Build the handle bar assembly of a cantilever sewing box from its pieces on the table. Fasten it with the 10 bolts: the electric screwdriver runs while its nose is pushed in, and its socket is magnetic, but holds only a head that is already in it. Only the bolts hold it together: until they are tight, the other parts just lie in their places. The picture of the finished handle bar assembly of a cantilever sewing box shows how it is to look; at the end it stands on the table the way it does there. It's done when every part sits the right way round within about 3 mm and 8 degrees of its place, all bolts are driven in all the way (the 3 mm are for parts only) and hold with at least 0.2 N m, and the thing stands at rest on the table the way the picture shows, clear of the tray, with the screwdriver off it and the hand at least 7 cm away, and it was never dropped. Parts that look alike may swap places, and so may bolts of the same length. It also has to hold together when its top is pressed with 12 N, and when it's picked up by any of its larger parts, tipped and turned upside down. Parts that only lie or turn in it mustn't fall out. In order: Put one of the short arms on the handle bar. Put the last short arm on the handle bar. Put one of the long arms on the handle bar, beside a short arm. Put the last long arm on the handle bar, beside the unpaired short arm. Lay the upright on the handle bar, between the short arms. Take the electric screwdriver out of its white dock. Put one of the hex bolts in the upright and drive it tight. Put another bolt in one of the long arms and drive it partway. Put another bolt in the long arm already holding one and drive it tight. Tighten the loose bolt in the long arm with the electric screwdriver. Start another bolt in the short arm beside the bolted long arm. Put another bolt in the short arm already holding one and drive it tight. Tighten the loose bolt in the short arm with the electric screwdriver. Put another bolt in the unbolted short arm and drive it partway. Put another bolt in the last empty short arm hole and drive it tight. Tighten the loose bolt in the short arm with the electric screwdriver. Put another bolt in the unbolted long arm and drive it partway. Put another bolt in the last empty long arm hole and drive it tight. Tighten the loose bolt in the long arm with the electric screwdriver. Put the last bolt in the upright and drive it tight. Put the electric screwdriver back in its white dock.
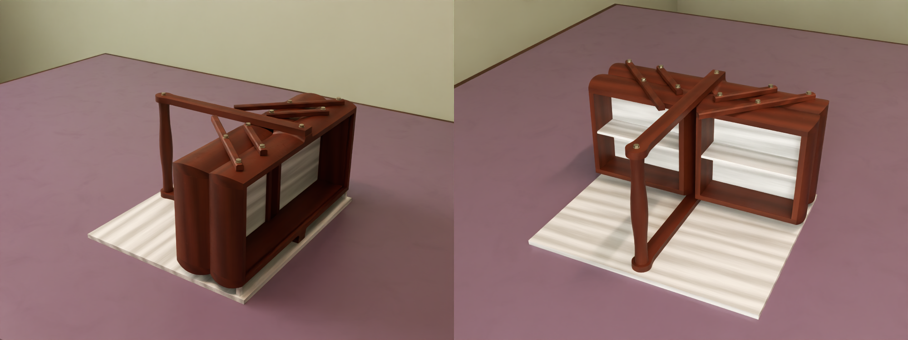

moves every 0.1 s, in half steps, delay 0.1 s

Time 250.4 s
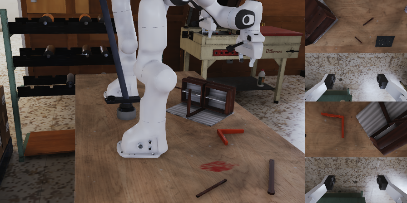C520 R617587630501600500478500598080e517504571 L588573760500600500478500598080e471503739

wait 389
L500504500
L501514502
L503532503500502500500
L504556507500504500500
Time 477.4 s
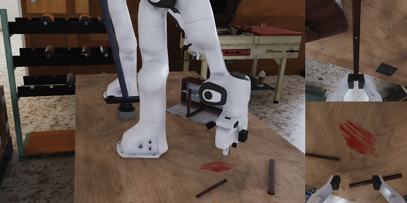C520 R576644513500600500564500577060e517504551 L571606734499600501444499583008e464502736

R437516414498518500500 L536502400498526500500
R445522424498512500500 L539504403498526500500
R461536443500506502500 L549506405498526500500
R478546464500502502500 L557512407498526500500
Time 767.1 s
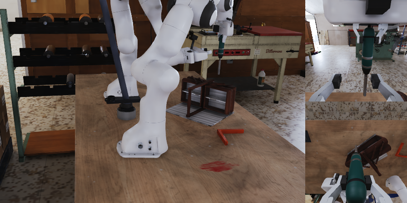C520 R601573706501600500522500402031e543523601 L584587713596482522522499403055e466503729

L496516614484474506460
L504526614475464508460
L509534610467454510465
L509542601462448511500
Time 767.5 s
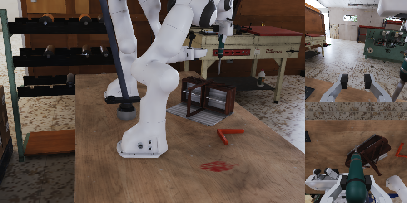C520 R601572707501600500522500402031e543523601 L583591737590491543541488410023e463503731

L507546595462446511500
L502550589460446511500
L496552581459448508500
L491554576459448506500
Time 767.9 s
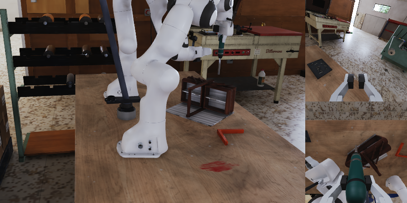C520 R601573707501600500522500402031e543523601 L584601757567514573573470439009e473503733

L488554571460448504500
L488554563460448502500
L488554557461448500500
L487554552459448498500
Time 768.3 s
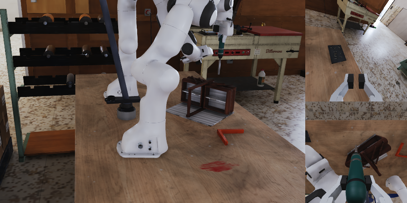C520 R601572706501600500522500402031e543523601 L582612771535539585590459482009e483504737

L488552548460448494500
L491548545461448492500
L496548542463448493500
L498546541463448491500
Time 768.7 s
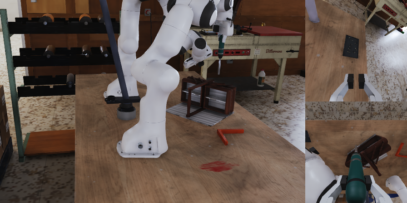C520 R601573706501600500522500402031e543523601 L579623781505563578585457529009e492507741

L501544535464448487500
L505540538465446485500
L511538540467446483500
L513536545468446481500
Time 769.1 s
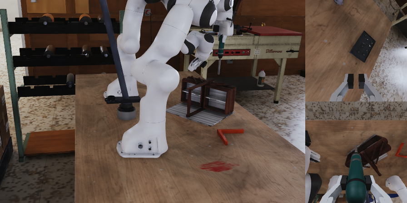C520 R601572706501600500522500402031e543523601 L580633789485581556561463570009e500511747

L517534548470446480500
L518532552472446479500
L521530557475446477500e520526550
L523528566477444476500
